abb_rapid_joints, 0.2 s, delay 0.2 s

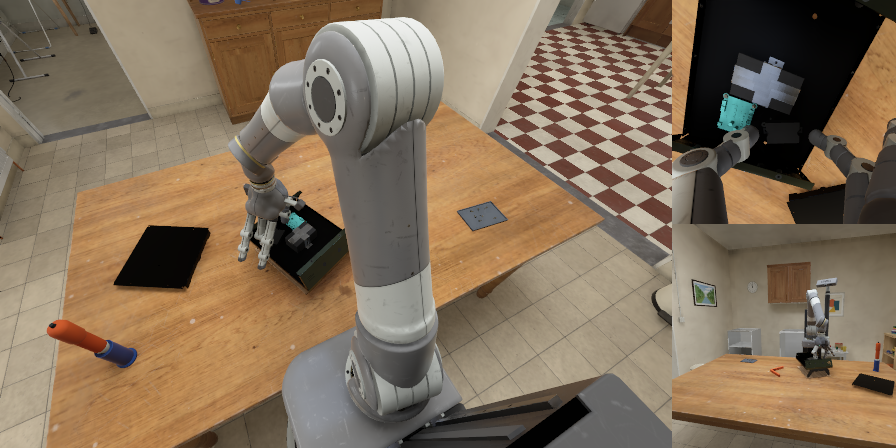R joints 8 20 20 116 -24 55 -129, 522 73 130, -1 0 -100, -67 74 0, 65, tips 0 -45 176, 30 125 157, 0 43 178, -30 125 157. Torso joints 672. Base. Camera 8 125 774, 56 -26 -79, -42 -91 0
MoveAbsJ [8.5,19.6,20.2,115.6,-23.8,54.6,-129.2], vmax, fine, tool0;
g_MoveTo 65.3;
Set_thumb [0.0,-45.2,176.0];
Set_index [30.3,124.6,157.1];
Set_middle [0.0,43.4,177.8];
Set_ring [-30.3,124.7,156.7];
Set_torso [672.0];
Set_base [0.0,0.0,0.0];

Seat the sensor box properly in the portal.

MoveAbsJ [8.3,20.1,20.1,116.2,-23.8,53.0,-128.3], vmax, fine, tool0;
g_MoveTo 65.8;
Set_thumb [0.0,-45.6,176.1];
Set_index [30.3,125.1,157.0];
Set_middle [0.0,43.8,177.9];
Set_ring [-30.3,124.3,156.8];
